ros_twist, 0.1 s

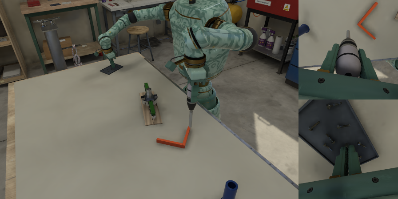R 498 -396 16, -16 -2 -99, 8 -100 0, 4. L 494 578 318, 0 0 -100, -34 -94 0, 36. Base. Camera 908 1126 779, -34 -75 -57, -90 44 -5

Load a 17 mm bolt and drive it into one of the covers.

right_twist: {linear: {x: 0.000, y: 0.000, z: 0.000}, angular: {x: 0.00, y: 0.00, z: 0.00}}
right_gripper: {position: 0.001}
left_twist: {linear: {x: 0.000, y: 0.000, z: 0.000}, angular: {x: 0.00, y: 0.00, z: 0.00}}
left_gripper: {position: 0.001}
cmd_vel: {linear: {x: 0.000, y: 0.000}, angular: {z: 0.00}}
